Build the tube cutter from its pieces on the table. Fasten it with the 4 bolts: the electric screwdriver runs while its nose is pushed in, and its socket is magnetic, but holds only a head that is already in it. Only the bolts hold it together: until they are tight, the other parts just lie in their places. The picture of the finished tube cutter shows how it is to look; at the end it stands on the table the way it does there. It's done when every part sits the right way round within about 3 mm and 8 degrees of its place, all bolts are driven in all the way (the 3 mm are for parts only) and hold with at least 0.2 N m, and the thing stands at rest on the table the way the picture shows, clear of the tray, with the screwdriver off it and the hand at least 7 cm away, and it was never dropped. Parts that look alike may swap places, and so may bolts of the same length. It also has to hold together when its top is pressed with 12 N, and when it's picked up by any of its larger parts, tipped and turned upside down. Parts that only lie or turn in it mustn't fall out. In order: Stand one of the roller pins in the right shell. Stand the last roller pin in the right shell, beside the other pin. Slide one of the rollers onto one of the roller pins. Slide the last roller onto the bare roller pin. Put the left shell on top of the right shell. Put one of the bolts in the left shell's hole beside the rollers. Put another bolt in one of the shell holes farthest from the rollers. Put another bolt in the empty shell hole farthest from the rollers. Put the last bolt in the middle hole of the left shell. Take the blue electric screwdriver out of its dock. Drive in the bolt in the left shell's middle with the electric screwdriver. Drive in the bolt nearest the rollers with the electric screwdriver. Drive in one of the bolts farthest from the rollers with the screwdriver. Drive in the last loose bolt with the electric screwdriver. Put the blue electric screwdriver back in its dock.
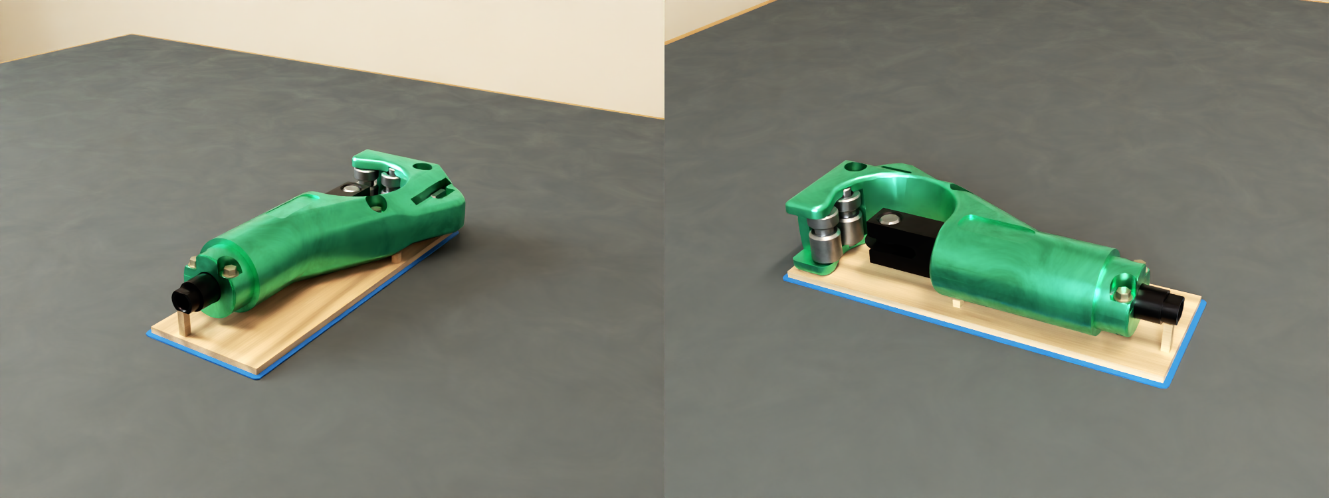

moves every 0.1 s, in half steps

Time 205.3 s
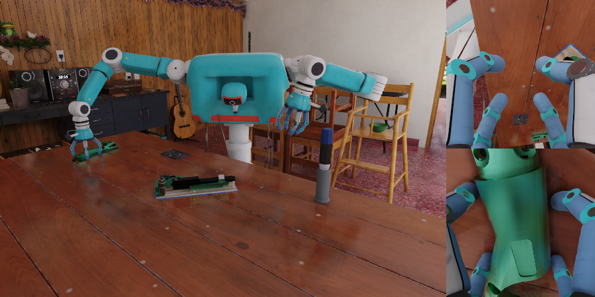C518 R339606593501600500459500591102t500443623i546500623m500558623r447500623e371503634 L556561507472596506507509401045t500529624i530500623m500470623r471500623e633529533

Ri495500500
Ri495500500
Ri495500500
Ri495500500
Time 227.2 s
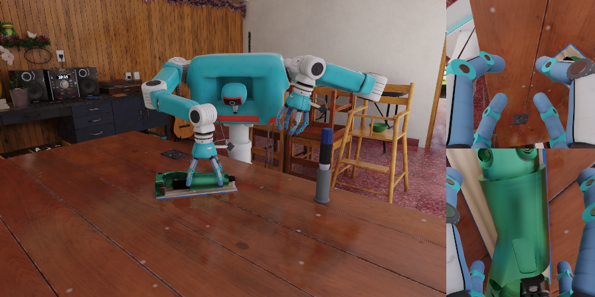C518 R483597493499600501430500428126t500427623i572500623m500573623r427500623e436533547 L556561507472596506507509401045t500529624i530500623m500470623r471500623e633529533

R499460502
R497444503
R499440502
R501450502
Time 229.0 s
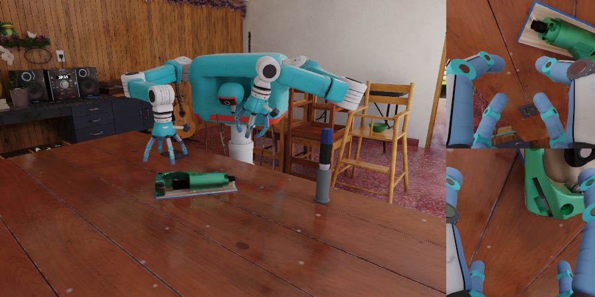C518 R444582512499600501410499456126t500427623i572500623m500573623r427500623e408526575 L517561500475596516473509404045t500529624i530500623m500470623r471500623e599531502

R483496511 L481496506 B500488437
R494498502500498500500 L495498506500498500500 B499485445
R507496494500496500500 L512498505500496500500 B498482456
R517494487501494502500 L522496504500494500500 B498480465
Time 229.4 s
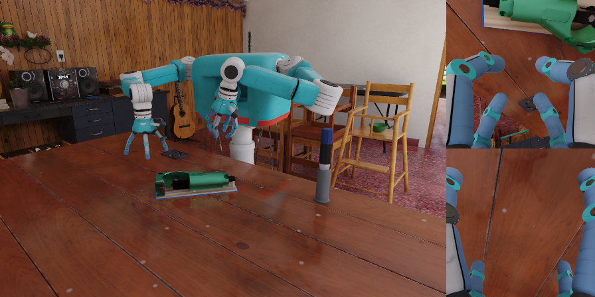C518 R425582527499600501404500473126t500427623i572500623m500573623r427500623e402526595 L496561501479596520456509410045t500529624i530500623m500470623r471500623e576531488

R519496480501492502500 L528496502500490500500 B497478478
R524498474500490500500 L535498498500488500500 B496477492
R529494473500490500500 L539496499500490500500
R523494481500492500500 L527496500500494500500
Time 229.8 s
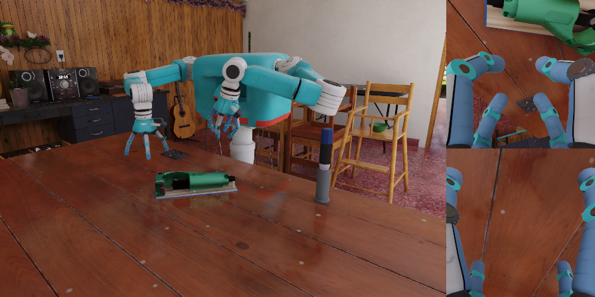C518 R428582524499600501405499469126t500427623i572500623m500573623r427500623e407525592 L499560502478596519460509409045t500529624i530500623m500470623r471500623e580530486

R510498491 L512496499
R503498497498498501500 L504496501500498500500
L505496503
R504496501
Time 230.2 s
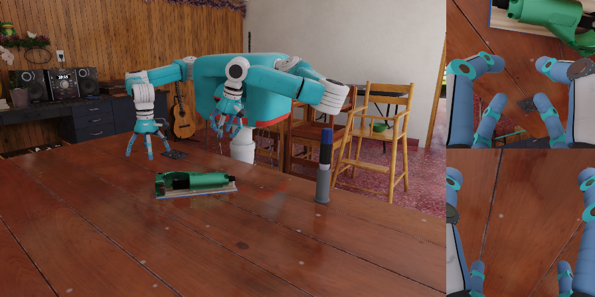C518 R429582523499600501405499468126t500427623i572500623m500573623r427500623e408525592 L500560502478596518461509408045t500529624i530500623m500470623r471500623e581530486

R504498499 L504498501
R503498497500498500500 L504498499
hold
R501496502500500500500 B500500500
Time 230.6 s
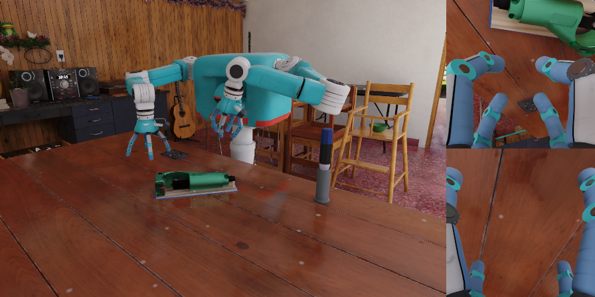C518 R429582523499600501405499467126t500427623i572500623m500573623r427500623e409525592 L501560502478596519461509408045t500529624i530500623m500470623r471500623e581530486

Ri501500500r499500499 L501498502
Ri507500497r493500497
Ri512500494r488500494
R503496503i515500491r480500488
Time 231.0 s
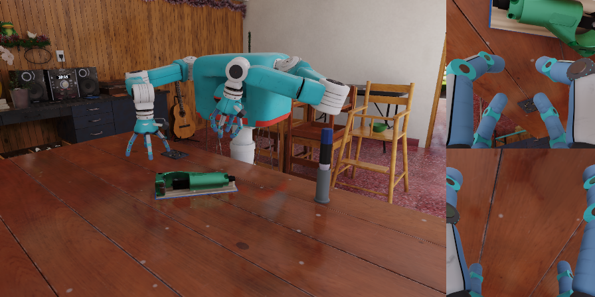C518 R429582523499600501405499468126t500427623i578500621m500573623r421500621e409525592 L501560502478596519461509408045t500529624i530500623m500470623r471500623e581530486

Ri515500491
Ri513500491r489500492
Rr496500497
R502496501r497500497
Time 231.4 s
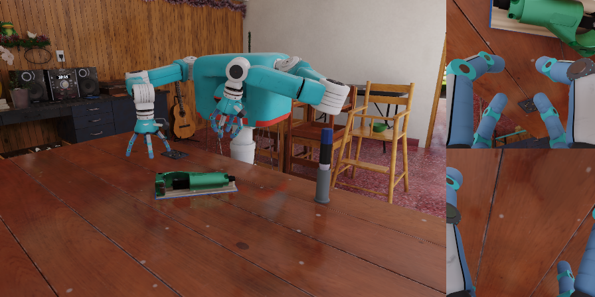C518 R429582523499600501405499468126t500427623i595500610m500573623r406500610e409525592 L501561502478596519461509408045t500529624i530500623m500470623r471500623e581530486

hold
Ri501500499r498500498
Rr498500498
hold
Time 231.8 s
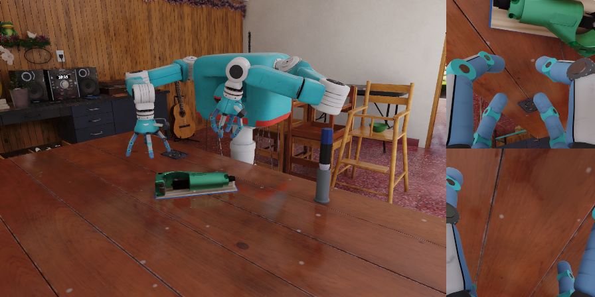C518 R429583523499600501405499468126t500427623i595500609m500573623r406500611e409525592 L501561502478596519461509408045t500529624i530500623m500470623r471500623e581530486

R502498506500498500500t500506500m500495500
R503500516498492501500
R504506528498482501500t500512500m500489500r497500497
R507510544498472499500t500511500m500489500
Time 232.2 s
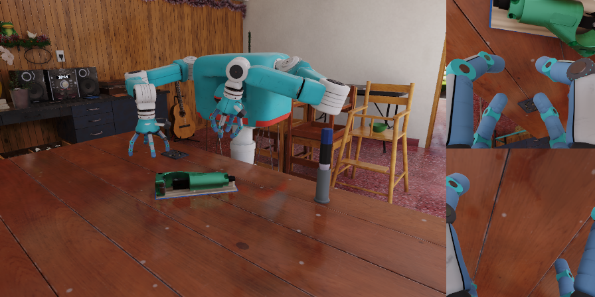C518 R429583526498600500408499461118t500435623i595500610m500566624r407500611e406526595 L501561502478596519461509408045t500529624i530500623m500470623r471500623e581530486

R508510556496468499500t500509500m500489500
R509512560496466499500t500506500m500489500
R509512560496464499500t500504500m500489500
R511510557496462501500t500504500m500489500
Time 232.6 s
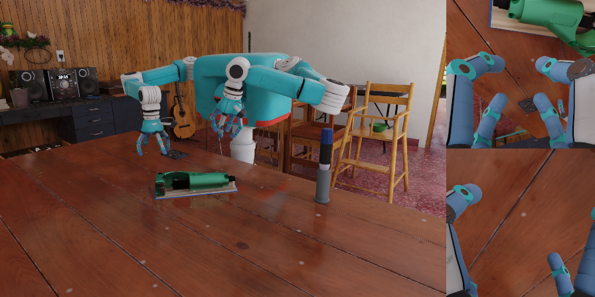C518 R431586538499600496421497439093t500445623i595500610m500552624r407500612e398528605 L501561502478596519461509408045t500529624i530500623m500470623r471500623e581530486

R511510559496462501500t500506500m500489498
R513508559496464501500t500508500m500489495
R513508559496464501500t500508500m500488491
R511510559496464501500t500508498m500488489
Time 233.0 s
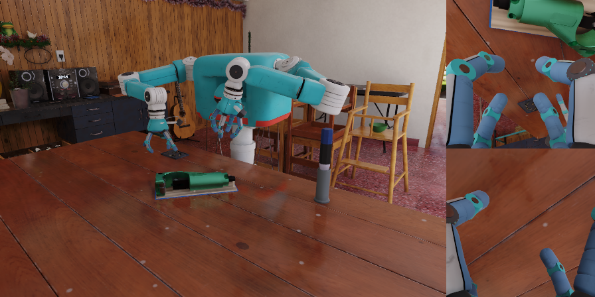C518 R434589551500600492442493419070t500454623i595500610m500537619r407500612e392528614 L501561502478596519461509408045t500529624i530500623m500470623r471500623e581530486

R511510559496464501500t500507496m500489492
R509510560497464503500t500509493m500489496
R509510560497464503500t500511490m500490499
R511508559497464503500t500512492m500488500
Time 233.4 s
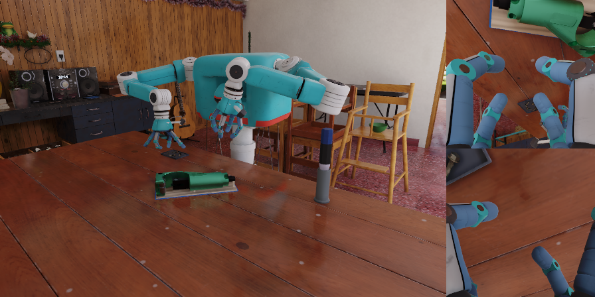C518 R436592564500599489467490406045t500466616i595500610m500524611r407500612e388529624 L501561502478596519461509408045t500529624i530500623m500470623r471500623e581530486

R511508559497464503500t500509495m500489500
R511510559495464504500t500506498m500495500
R513512557495464504500t500505500m500495500
R512514555497466503500t500505500
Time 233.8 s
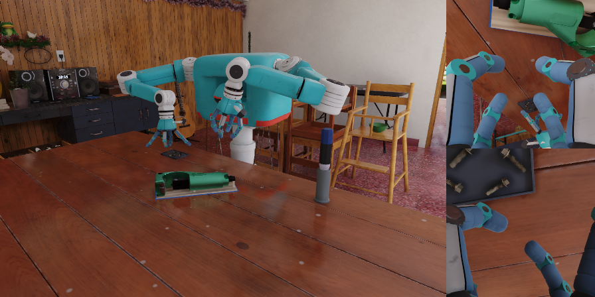C518 R438595576501599485494485401026t500476611i595500610m500515611r407500612e386529633 L501561502478596519461509408045t500529624i530500623m500470623r471500623e581530486

R510518547497472503500t500507500
R506526534499482502500
R504530520498490501500t500505500
R500528508500494500500t500504500
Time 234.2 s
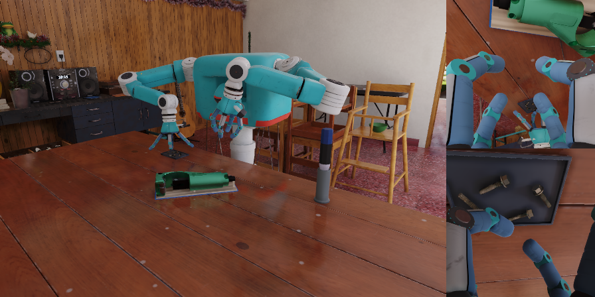C518 R440601584502599484510484402017t500483611i595500610m500513611r407500612e385532639 L501561502478596519461509408045t500529624i530500623m500470623r471500623e581530486

R499522502t500504500
Rt500501499i501500499m500497498r497500497
Rt500504497i499500501m500492495r499500499
Rt500502500i502500498m500501500r498500498
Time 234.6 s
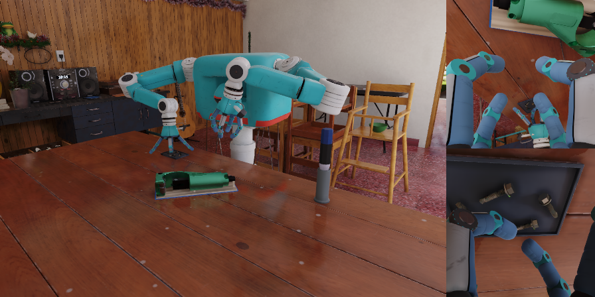C518 R439604584502599484511484402010t500486610i595500610m500510610r408500612e386533639 L501561502478596519461509408045t500529624i530500623m500470623r471500623e581530486

Rt500501501i502500498r498500498
Rr496500496
Ri502500498r495500496
hold
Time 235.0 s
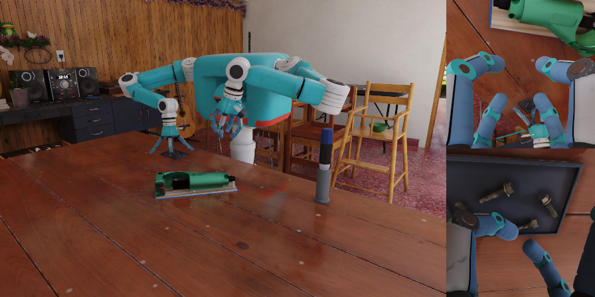C518 R439604584502599484511484402012t500487611i595500610m500512611r408500612e386533639 L501561502478596519461509408045t500529624i530500623m500470623r471500623e581530486

Rr498500498
Rr498500498
Rr498500498
hold
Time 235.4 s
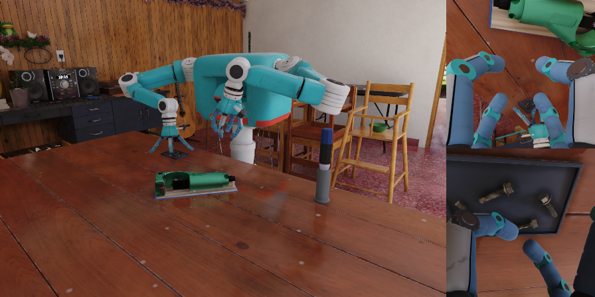C518 R439604584502599484511484402012t500487611i595500610m500513611r407500611e386533639 L501561502478596519461509408045t500529624i530500623m500470623r471500623e581530486

hold
Rr497500497
Rr497500497
hold
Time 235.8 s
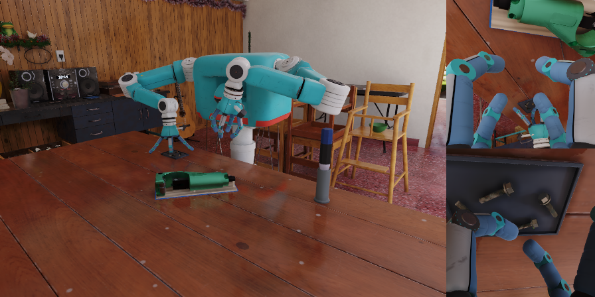C518 R440604584502599484511484402012t500487611i595500610m500513611r406500611e386533639 L501561502478596519461509408045t500529624i530500623m500470623r471500623e581530486

Rr498500498
hold
hold
Rr498500498
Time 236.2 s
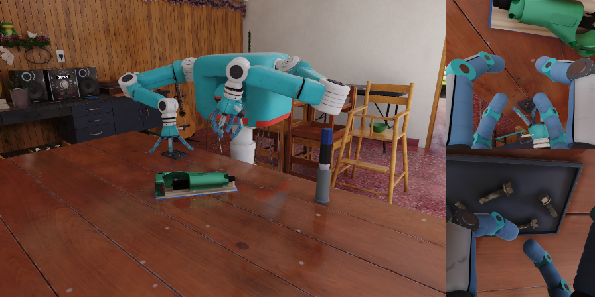C518 R440604584502599484511484402012t500487611i595500610m500513611r407500611e386533639 L501561502478596519461509408045t500529624i530500623m500470623r471500623e581530486

R501498502
R501500504499500502500
R499502504r498500498
R499504502
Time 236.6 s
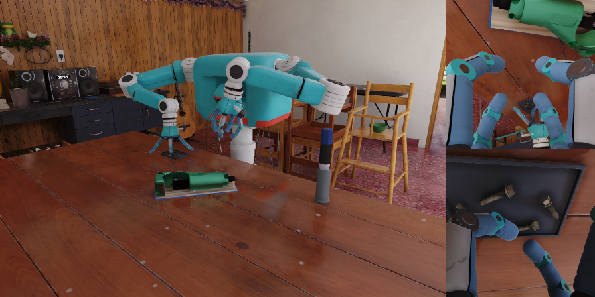C518 R439605584501599484511484402012t500487611i595500610m500513611r408500612e386534639 L501561502478596519461509408045t500529624i530500623m500470623r471500623e581530486

R498504501500502500500r498500498
R501504502r496500496
R502504501
R502506501
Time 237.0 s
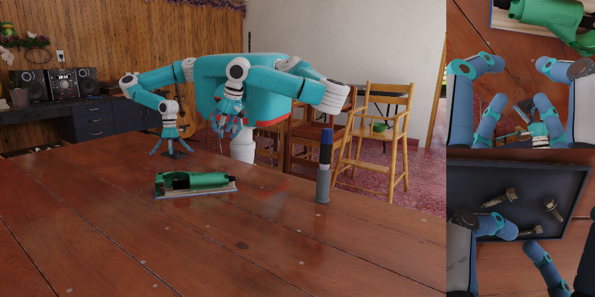C518 R439607584501599484510484402012t500487611i595500610m500513611r408500613e386535639 L501561502478596519461509408045t500529624i530500623m500470623r471500623e581530486

R501506502
R501504502
R500502500
R500502500
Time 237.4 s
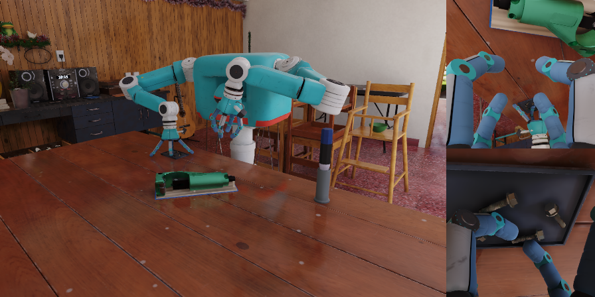C518 R439608584501599484510484402012t500487611i595500610m500513611r408500612e386536639 L501561502478596519461509408045t500529624i530500623m500470623r471500623e581530486

R500502500
R500496500
hold
Rt500499501
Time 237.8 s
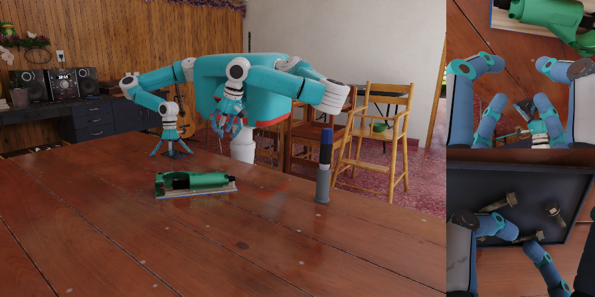C518 R439608584501599484510484402012t500488611i595500610m500513611r408500612e386536639 L501561502478596519461509408045t500529624i530500623m500470623r471500623e581530486

hold
hold
hold
Rt500503501m500497500
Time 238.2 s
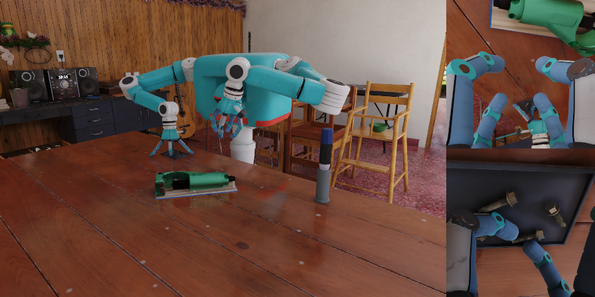C518 R439608584501599484510484402012t500487611i595500610m500513611r408500612e386536639 L501561502478596519461509408045t500529624i530500623m500470623r471500623e581530486

R501498502t500504500m500495500
R501500502t500505500
Rt500505500m500495500
Rt500504501m500495500
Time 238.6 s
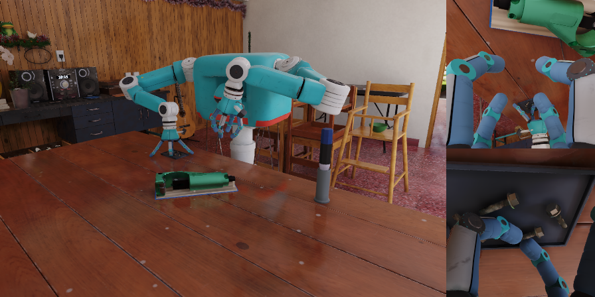C518 R439609585501599484510484402003t500492610i595500610m500509611r408500612e386536639 L501561502478596519461509408045t500529624i530500623m500470623r471500623e581530486

Rt500499500m500499499
Rt500501498i500500499m500495496r497500497
Rt500503496i498500502m500493493r499500500
Rt500503497i495500504m500494495r502500502
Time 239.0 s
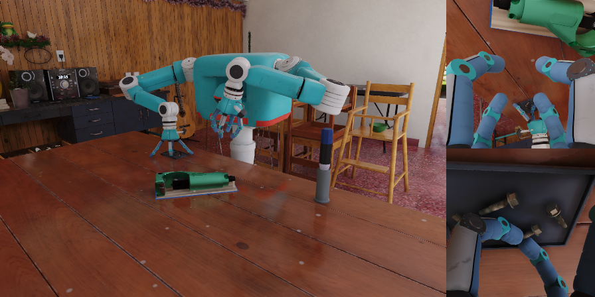C518 R439609584501599484510484402000t500493610i593500611m500507610r408500613e386536639 L501561502478596519461509408045t500529624i530500623m500470623r471500623e581530486

Rt500504497i495500504r503500502
Ri495500503m500494496r504500503
R502494499t500505497i496500503m500493496r505500504
R500490500i495500503r506500504
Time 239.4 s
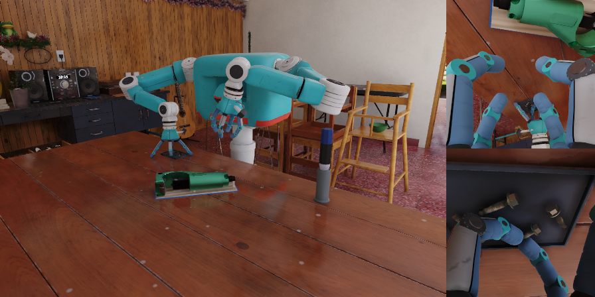C518 R439609584501599484510484402000t500494610i588500615m500507610r412500615e386536639 L501561502478596519461509408045t500529624i530500623m500470623r471500623e581530486

R501484502i494500504r504500503
R501478502
R500478500i496500502m500493495r502500501
R500480500r501500500
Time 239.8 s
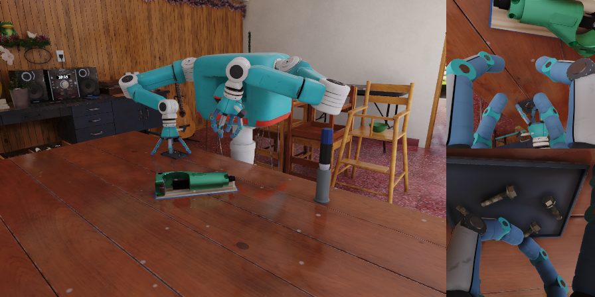C518 R439605584501599484510484402000t500494610i582500619m500507611r416500618e386534639 L501561502478596519461509408045t500529624i530500623m500470623r471500623e581530486

R500484500i497500501
R502490501i496500502r502500501
R502494501i496500502r505500502
R500496500i496500502
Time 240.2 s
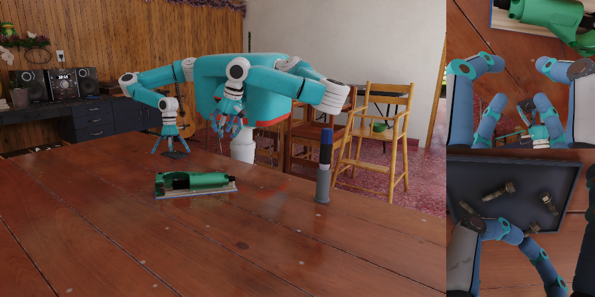C518 R439604584501599484510484402000t500494610i578500621m500507611r419500619e385533639 L501561502478596519461509408045t500529624i530500623m500470623r471500623e581530486

Rr504500502
Rr504500502
hold
Rr502500501
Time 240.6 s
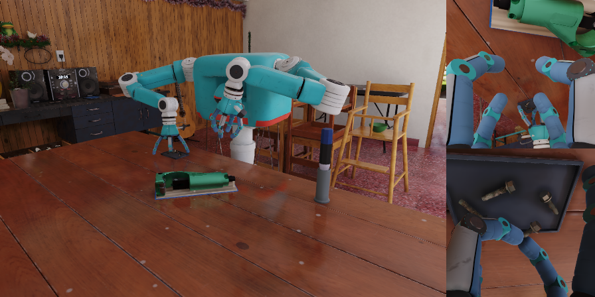C518 R439603584501599484510484402000t500494610i576500622m500507611r424500622e385533639 L501561502478596519461509408045t500529624i530500623m500470623r471500623e581530486

hold
hold
hold
hold
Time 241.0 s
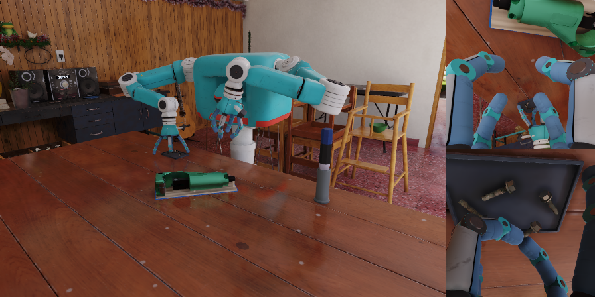C518 R439603584501599484510484402000t500494610i576500622m500507611r425500622e385533639 L501561502478596519461509408045t500529624i530500623m500470623r471500623e581530486

hold
hold
hold
hold
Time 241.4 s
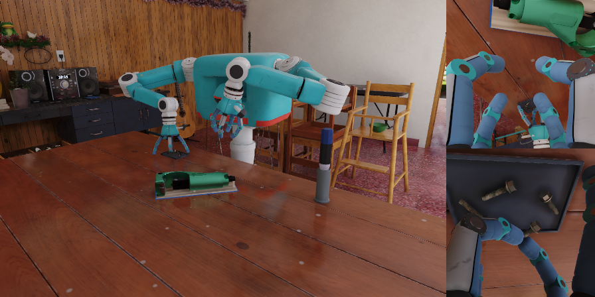C518 R439604584501599484510484402000t500494610i576500622m500507611r425500622e385533639 L501561502478596519461509408045t500529624i530500623m500470623r471500623e581530486

hold
hold
hold
hold
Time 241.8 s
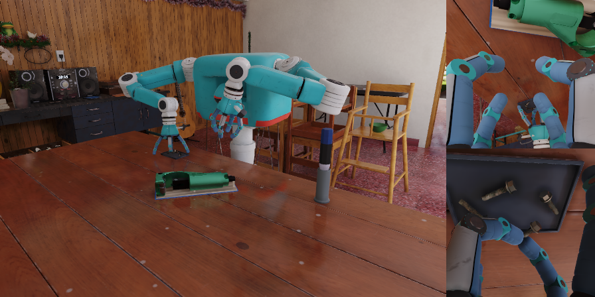C518 R439604584501599484510484402000t500494610i576500622m500507611r425500622e385533639 L501561502478596519461509408045t500529624i530500623m500470623r471500623e581530486

hold
hold
hold
hold
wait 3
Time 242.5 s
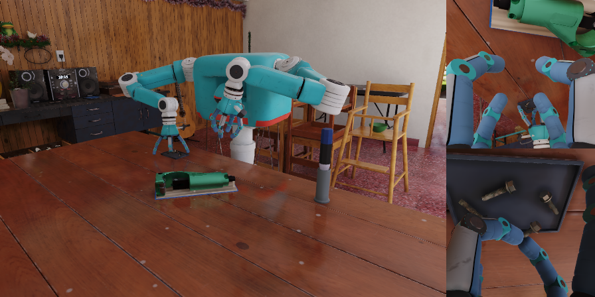C518 R439604584501599484510484402000t500494610i576500622m500507611r425500622e385533639 L501561502478596519461509408045t500529624i530500623m500470623r471500623e581530486

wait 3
Rt500505496
Le504486499
Le509464495
Le511450495
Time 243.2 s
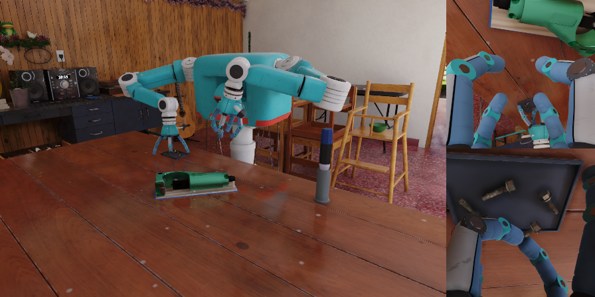C518 R439604584501599484510484402000t500494610i576500622m500507611r425500622e385533639 L501561502478596518461509408045t500529624i530500623m500470623r471500623e582526485

Le510448497
Le508448500
Le506450500
Le504464501
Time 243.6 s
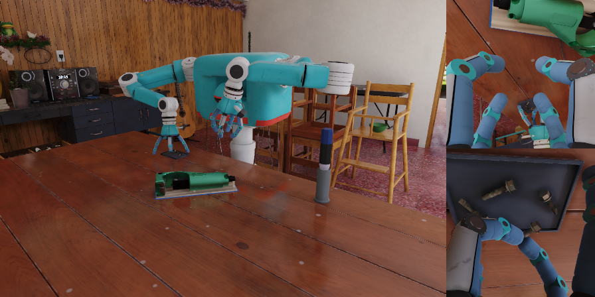C518 R439604584501599484510484402000t500494610i576500622m500507611r425500622e385533639 L501561502478596518461509408045t500529624i530500623m500470623r471500623e584515485

hold
hold
hold
hold
hold
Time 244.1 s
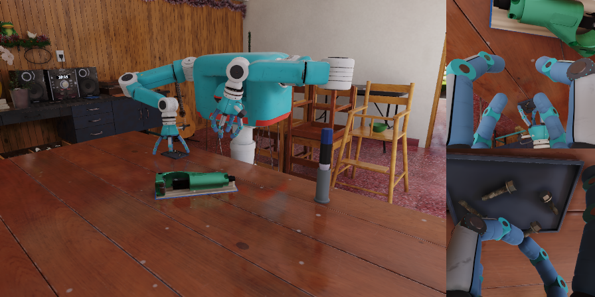C518 R439604584501599484510484402000t500494610i576500622m500507611r425500622e386533639 L501561502478596519461509408045t500529624i530500623m500470623r471500623e584513485

hold
Lt500501500r499500500
R501484502m500494496 Lt500507500i506500500m500494500r494500500
R501466502 Lr494500500
R504450491499504498500
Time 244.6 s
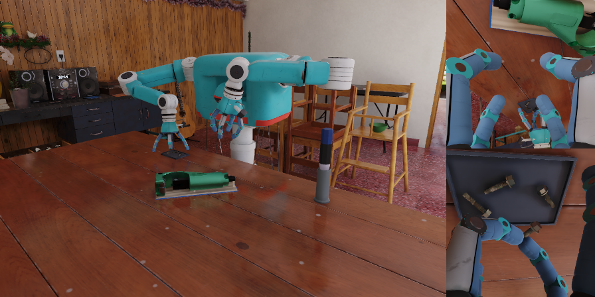C518 R439599584501599484510484402000t500494610i576500622m500507611r425500622e385531639 L501561502478596519461509408056t500535624i534500624m500466623r466500623e584513485

R509440481498510492500
R511446467496518487500
R513460459496526480500
R515468452495528476500
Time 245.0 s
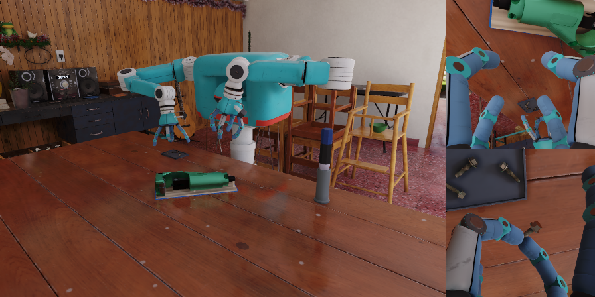C518 R442589576510598480492481402000t500494610i575500622m500507611r425500622e385526637 L501561502478596519461509408058t500536624i536500624m500465623r465500623e584513485

R517472451495528476500
R517474451497530476500 L494496508502496501500
R517476451497530476500 L487494519507492504500
R519478451499528475500 L475492530513488509500
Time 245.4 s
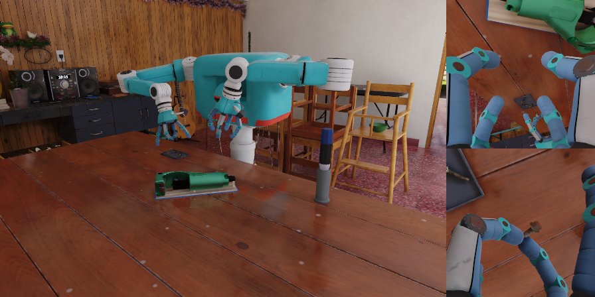C518 R445584566521595475470482406000t500494610i575500622m500507611r425500622e386528633 L499560503476595520464511407058t500536624i536500624m500465623r465500623e584514485

R519478451501528475500 L466490539518482511500
R517476451499528475500 L458490548522478512500
R517476451498526473500 L455490551525476514500
R518482455498522471500 L455490553525476514500
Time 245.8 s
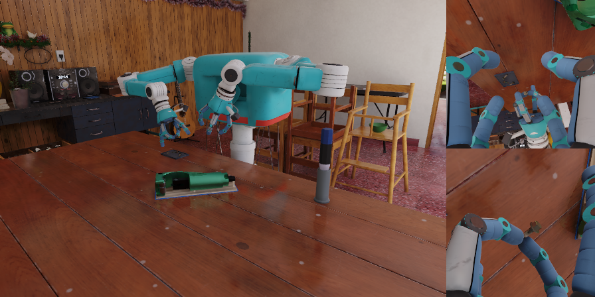C518 R449580554536588469447492416000t500494610i575500622m500507611r425500622e387531629 L488559515462587532479525405058t500536624i536500624m500465623r465500623e580518484

R519490459495518470500 L455490553527478513500
R518498470489514470500 L453492553527480513500
R516504477485508471500 L454494555528480511500
R511508486485504477500 L455498553526482509500
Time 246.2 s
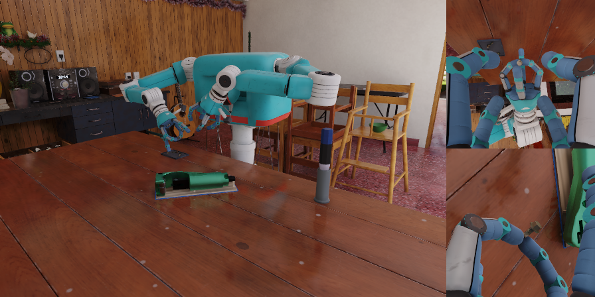C518 R453580547551576459438499421000t500494610i575500622m500507611r425500622e389538630 L478558527449575541491543410058t500536624i536500624m500465623r465500623e575524484

R508506493487502485500 L456504548521486506500e467522501
R504502499 L455524546514492504500
R502498499498500499500 L452546543505496503500
L452558543
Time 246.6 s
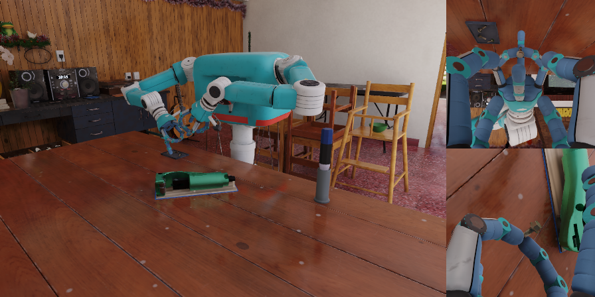C518 R454581546554571456438499422000t500494610i575500622m500507611r425500622e389542633 L467565537445570545494550414058t500536624i536500624m500464623r465500623e565530485

L454560543
L464548534
L478530523
R501496502 L489514514
